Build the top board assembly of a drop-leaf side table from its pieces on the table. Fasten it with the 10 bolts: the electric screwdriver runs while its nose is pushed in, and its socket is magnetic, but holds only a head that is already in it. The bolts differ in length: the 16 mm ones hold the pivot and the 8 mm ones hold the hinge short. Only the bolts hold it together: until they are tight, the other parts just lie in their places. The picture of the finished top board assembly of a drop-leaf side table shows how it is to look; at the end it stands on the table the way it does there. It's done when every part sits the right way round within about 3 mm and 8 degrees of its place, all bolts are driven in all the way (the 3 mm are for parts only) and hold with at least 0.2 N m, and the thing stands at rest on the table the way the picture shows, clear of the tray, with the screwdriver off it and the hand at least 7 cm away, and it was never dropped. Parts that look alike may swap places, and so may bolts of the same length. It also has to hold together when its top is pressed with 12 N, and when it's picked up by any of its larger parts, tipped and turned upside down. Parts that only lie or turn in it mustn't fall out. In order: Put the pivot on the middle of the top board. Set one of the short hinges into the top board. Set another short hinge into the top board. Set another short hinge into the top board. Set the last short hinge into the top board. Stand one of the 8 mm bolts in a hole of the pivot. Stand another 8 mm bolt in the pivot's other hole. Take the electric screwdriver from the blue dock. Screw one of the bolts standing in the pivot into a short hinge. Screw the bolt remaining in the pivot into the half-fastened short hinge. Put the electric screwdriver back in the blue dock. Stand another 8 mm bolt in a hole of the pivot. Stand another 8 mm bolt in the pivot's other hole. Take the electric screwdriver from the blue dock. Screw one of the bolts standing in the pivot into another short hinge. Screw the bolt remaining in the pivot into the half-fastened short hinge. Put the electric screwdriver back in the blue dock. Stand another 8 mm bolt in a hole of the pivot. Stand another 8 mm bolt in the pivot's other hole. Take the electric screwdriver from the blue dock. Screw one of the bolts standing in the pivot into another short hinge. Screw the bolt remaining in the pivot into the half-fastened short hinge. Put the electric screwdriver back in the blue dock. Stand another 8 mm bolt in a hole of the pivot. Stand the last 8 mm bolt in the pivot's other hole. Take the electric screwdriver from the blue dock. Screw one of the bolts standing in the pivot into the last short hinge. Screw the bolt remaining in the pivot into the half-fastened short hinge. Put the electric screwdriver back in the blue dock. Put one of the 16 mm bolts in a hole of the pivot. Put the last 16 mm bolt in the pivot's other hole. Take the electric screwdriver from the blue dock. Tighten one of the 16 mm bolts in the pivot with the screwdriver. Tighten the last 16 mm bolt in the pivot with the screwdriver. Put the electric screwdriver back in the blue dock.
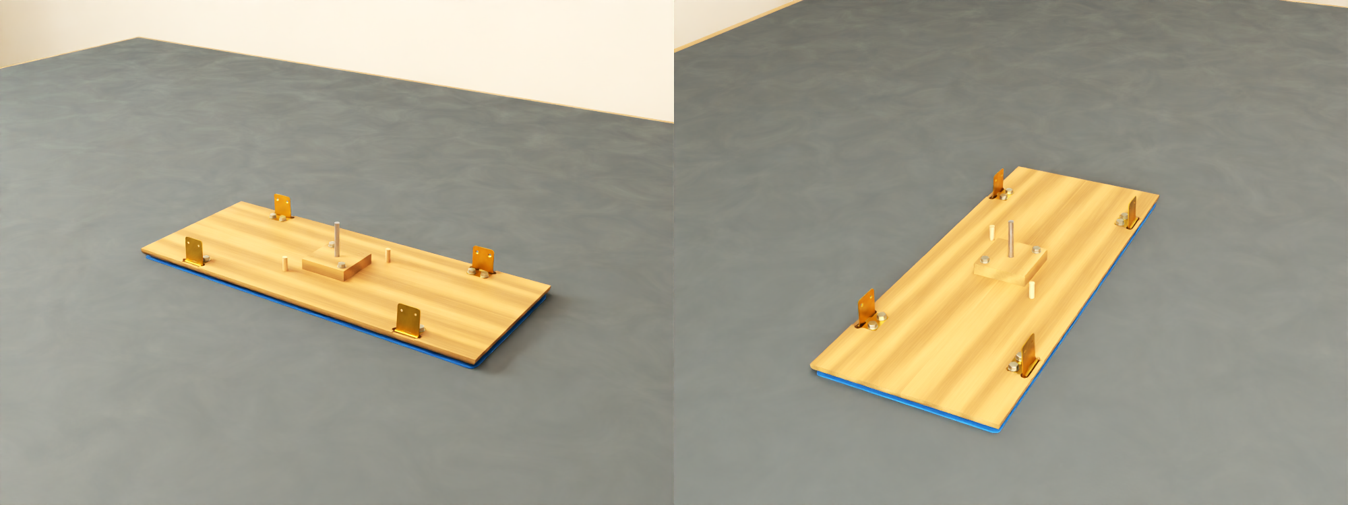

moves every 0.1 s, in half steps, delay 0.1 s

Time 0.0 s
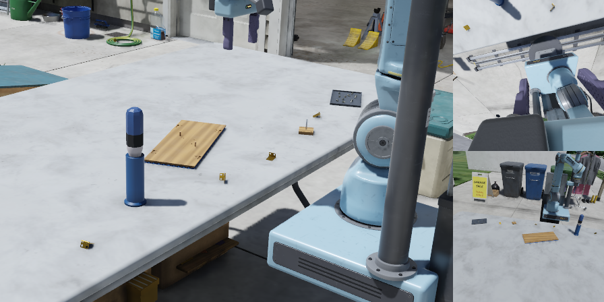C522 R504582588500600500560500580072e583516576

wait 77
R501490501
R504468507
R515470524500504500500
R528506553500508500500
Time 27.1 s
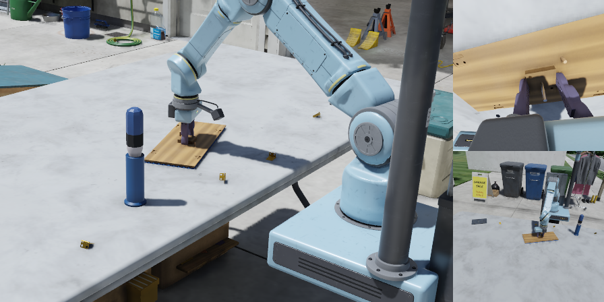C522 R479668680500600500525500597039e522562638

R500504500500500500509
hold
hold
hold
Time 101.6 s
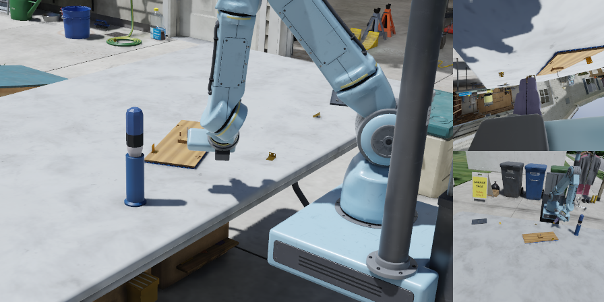C522 R503654630502574567400499503000e520537589

R484494532456506506500
R484498529460506507500
R485500528463504507500
R487502526463504507500
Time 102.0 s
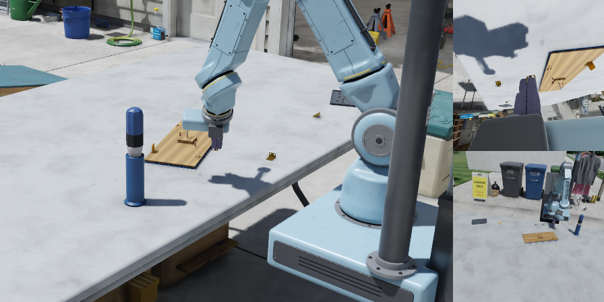C522 R499652638500593537400497508000e534532606

R486502529462506506500e543512586
R486502529462506506500
R484502529459506509500e543526589
R482502533454506510500
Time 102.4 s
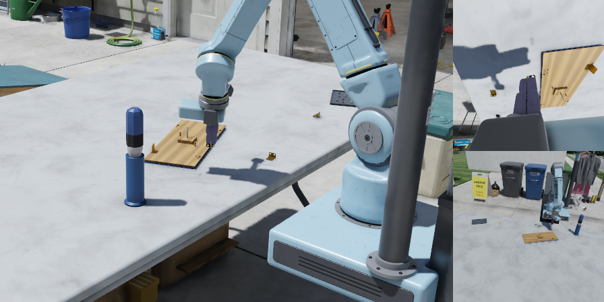C522 R495652644497599514401495513000e541535621

R478502535456506511500
R478500538457508510500
R479498536462506509500
R481500532469504508500
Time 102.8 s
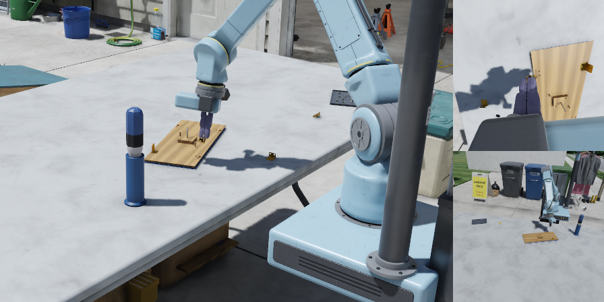C522 R491652652489598482402493520000e551544641

R488508522479504506500
R494518511487502504500e501526524
R497514503
R500506500
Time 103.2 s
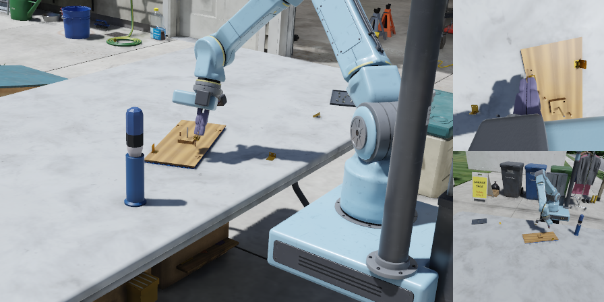C522 R488653657484593466403492523000e554553652

hold
hold
hold
hold
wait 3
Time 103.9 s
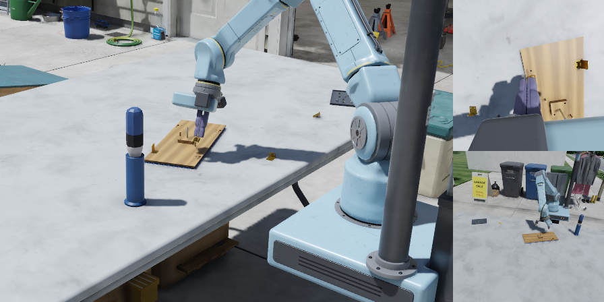C522 R488654657484592465403492523000e553553652

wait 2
R500510500494502503500
R500524500486502502500
R501532501482500504500
R500532500480500505500
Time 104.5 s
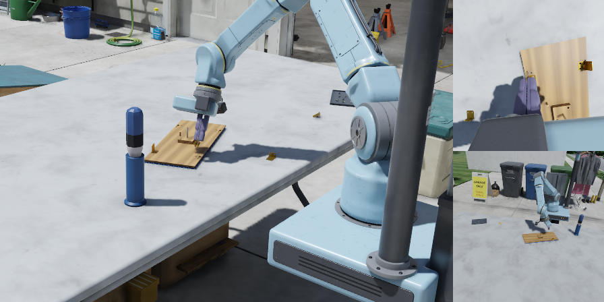C522 R488657657483590459403493524000e554556655

R500528500484500504500
R500522500490500501500
R501512501
R501506501
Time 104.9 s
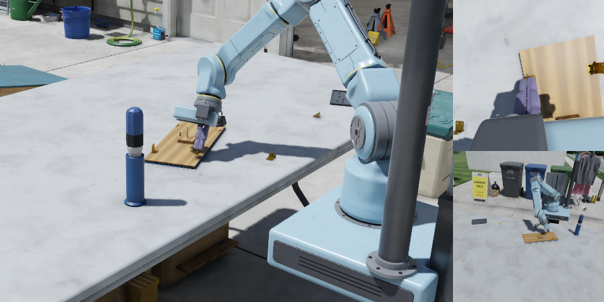C522 R488663657481585451403493525000e555565661

hold
hold
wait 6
R500502500
R501504499
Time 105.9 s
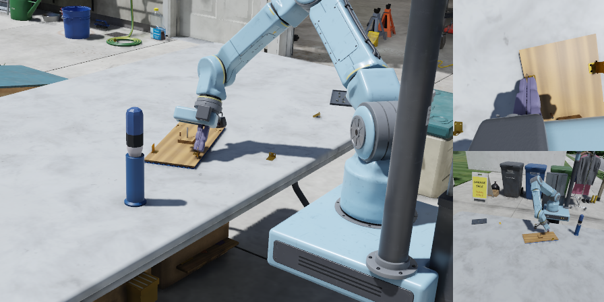C522 R488663657481585451403493525000e555566662

R501506499
R501506499
R500506500
R500504500
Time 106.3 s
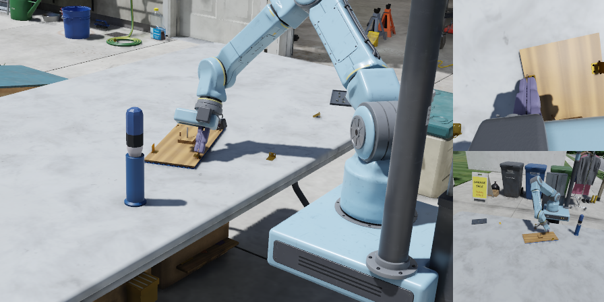C522 R488664657481585451403493525000e555566662

R500506497
R500506497
R501506499
R500500500
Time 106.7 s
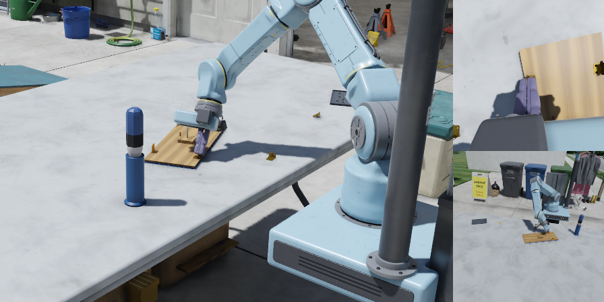C522 R488665656481585451403493525000e555567662

hold
hold
hold
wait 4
R500502503
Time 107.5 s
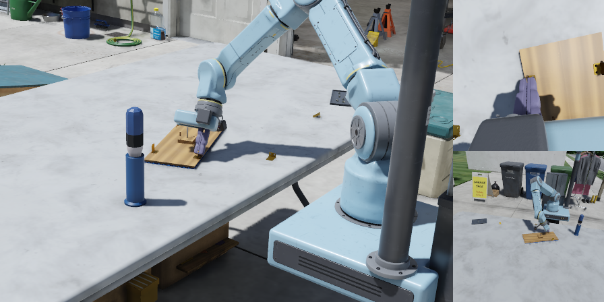C522 R488665656481585451403493525000e555567662

R501502504
R503504506
R501504504
hold
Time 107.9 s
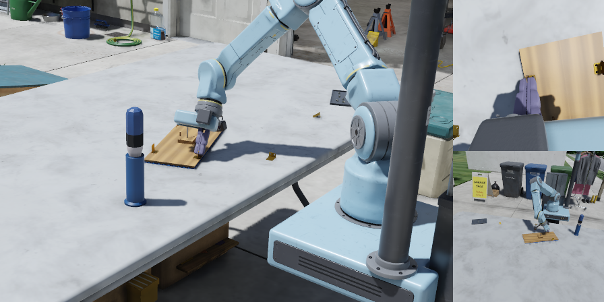C522 R488665657481585450403493525000e555567662

R500502503
R499502499
R497504494
R496504493
hold
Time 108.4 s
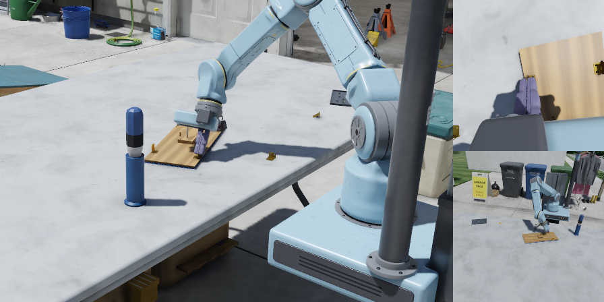C522 R488665657481585451403493525000e555567662

hold
hold
R497502497
R497504500
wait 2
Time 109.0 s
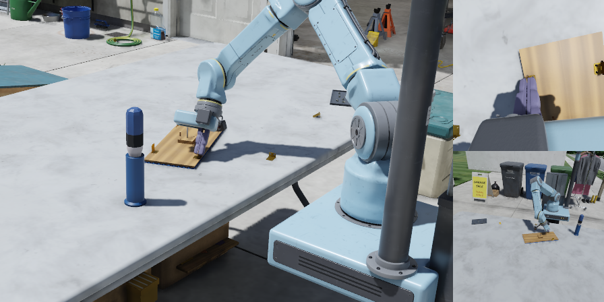C522 R488665657482585451403494525000e555567662

hold
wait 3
Re515514513
hold
hold
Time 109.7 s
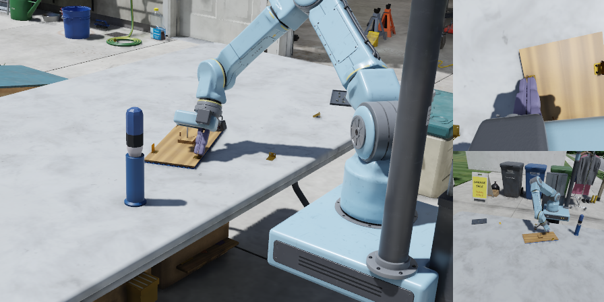C522 R488665657482585451403494525000e556568663

R497504500501500501514
hold
R499502499500500500506
R500502500
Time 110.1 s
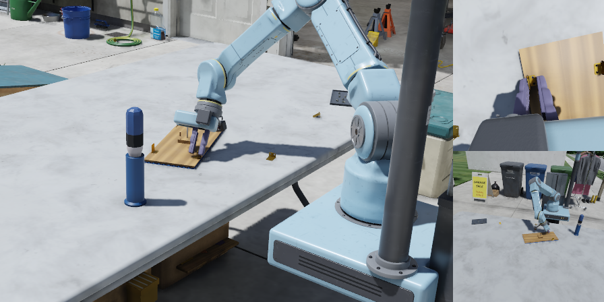C522 R488666657482585451403493525021e557569664

R501498499
R503492500
R501486501
R500478500
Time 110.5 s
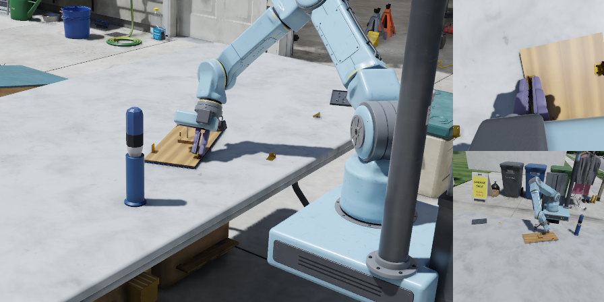C522 R489665656482585451403494525006e557568663

R500472497
R501470499
R501476499
R500488500
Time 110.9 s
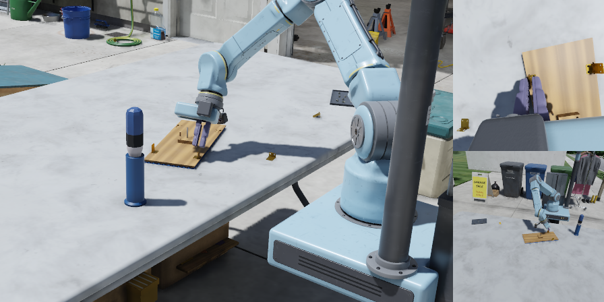C522 R489659656482585451403494525006e559564661

hold
hold
hold
hold
hold
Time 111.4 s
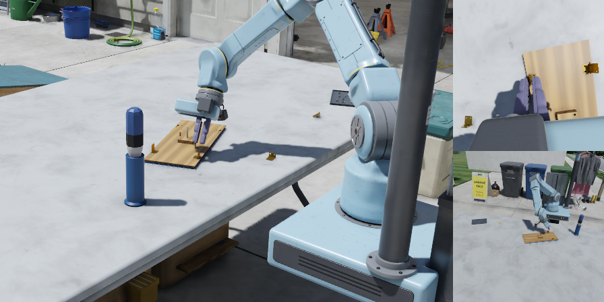C522 R489658656482585451403494525006e559564661

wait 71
R501490501
R504468502503500500500
R518460502513502496500
R542476504529504492500
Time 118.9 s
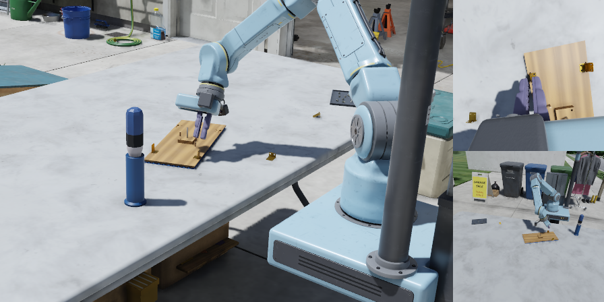C522 R490654657482586452403493525006e560561660

R561496506540506487500
R561504506546508484500
R554502504547508483500
R555500503547506483500
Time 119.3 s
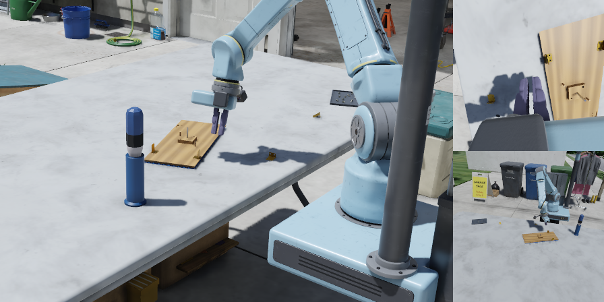C522 R503653658490598485404495529006e559542643

R552498503547506483500
R547496503546508481500e447458409
R540494501546508481520e449472419
R537498504540506484500
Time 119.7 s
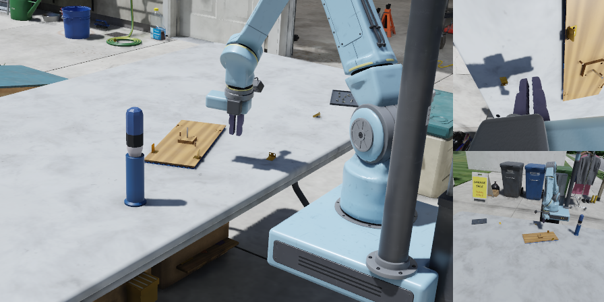C522 R514652659503598520405496532009e549533624

R534502504534506484500e448492445
R535502502536506483500e446500452
R538502502539508480500
R541502503542508480500
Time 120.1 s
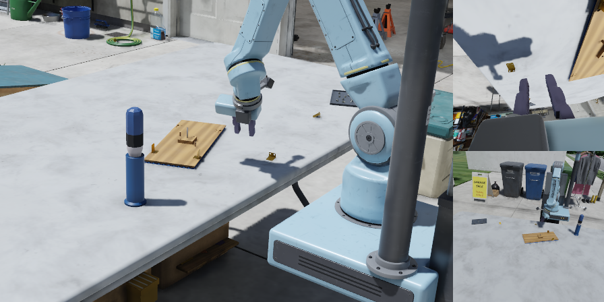C522 R522652659515588544407498536026e538533613

R547502506543508479500
R551504507543508479500
R546514508542508480500
R539524507539508480500
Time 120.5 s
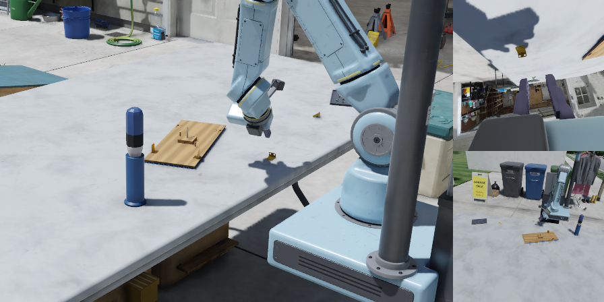C522 R531653660528571565409499541026e528537609

R527534505532506481500
R517540503523504487500
R507538502514502492500
R503528500507500496500
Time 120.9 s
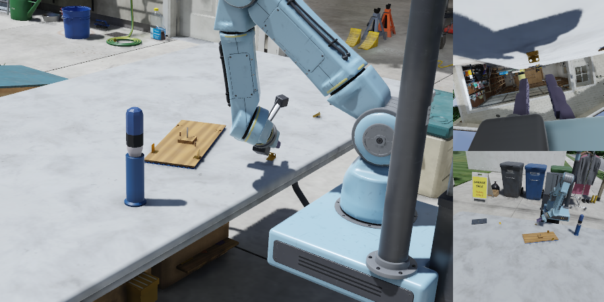C522 R536660662538552576411500545026e511552610

R501514499
hold
hold
hold
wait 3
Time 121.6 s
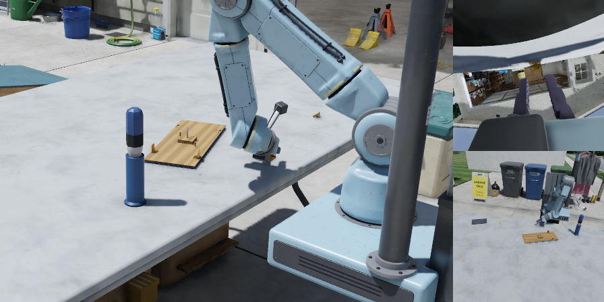C522 R536663661539550577411500545026e507557611

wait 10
R498504507500502500500
R500512517500504500500
R501516518
R501516513500502500500
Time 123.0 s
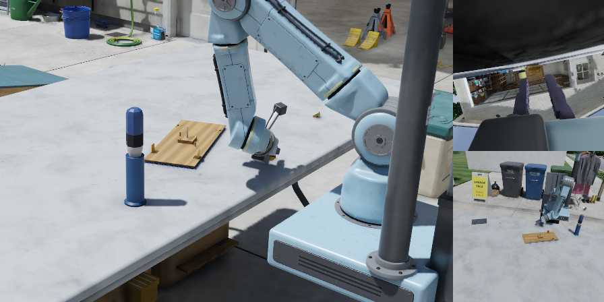C522 R536664664540550576411500546026e506558612

R501514504
hold
hold
hold
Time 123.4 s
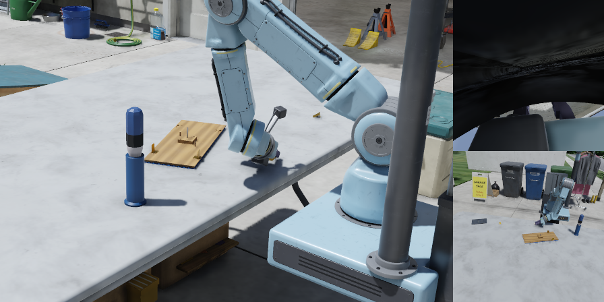C522 R536667665541550576412500547026e505561614

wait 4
R500504500
R503506500
R503508500
R501506499
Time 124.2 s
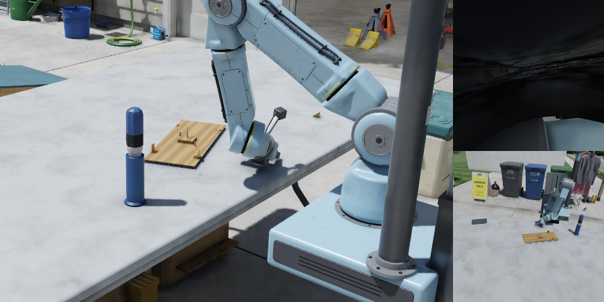C522 R537668665541550576412500547026e505562615

R501506499
R503506500
R500500500
hold
hold
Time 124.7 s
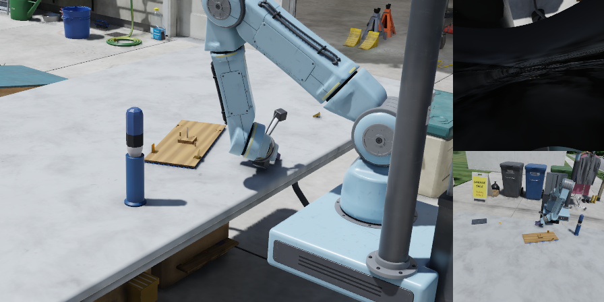C522 R537668665540550576412500547026e504563615

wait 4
R500500500500500500486
hold
R499500501
R497500503
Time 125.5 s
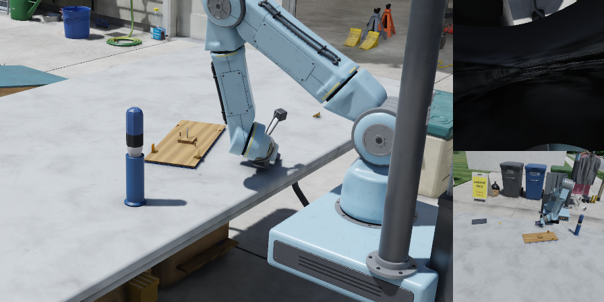C522 R537668665541550576412500547017e504562615

hold
R500500500500500500493
hold
hold
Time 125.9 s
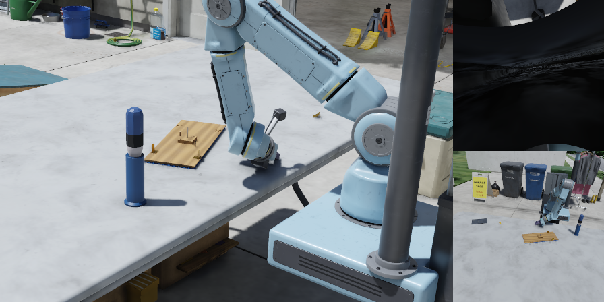C522 R537668665541550576412500547017e504562615

R500500500500500500504
hold
hold
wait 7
R500486500
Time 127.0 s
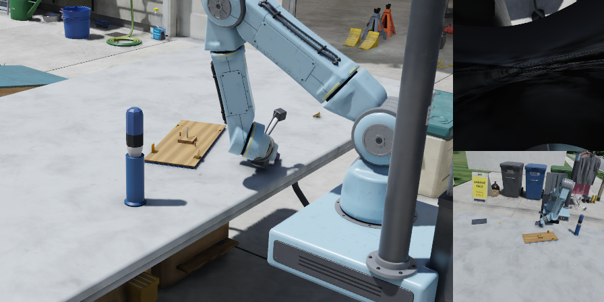C522 R537668665541550576412500547017e504562615

R499462501499502501500
R493444504491510505500
R483434514483520511500
R468446527477526516500e582426511
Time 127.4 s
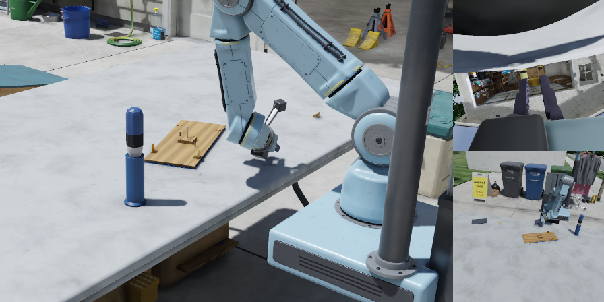C522 R536661665542553574413500550017e510554613

R449466540474530519500
R439486544474532522500
R435494542472532526500
R441496542474534528500
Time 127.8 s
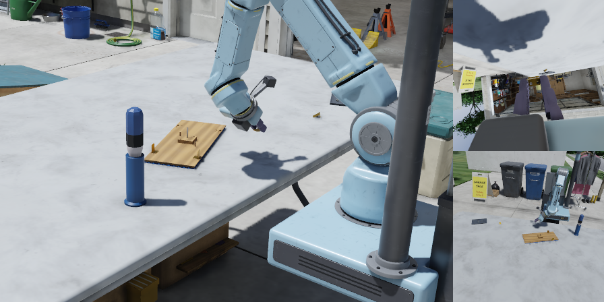C522 R524653674547573549428500570017e526543621

R448498541475534529500
R449500540478536532500
R452500537481536532500
R451502535482536533500
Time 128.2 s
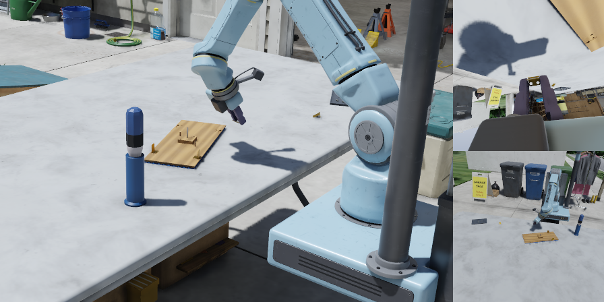C522 R514652681540588526446500584017e531546630

R452502537485534536500
R449502537486536538500
R445502535490536537500
R444502537492536538500
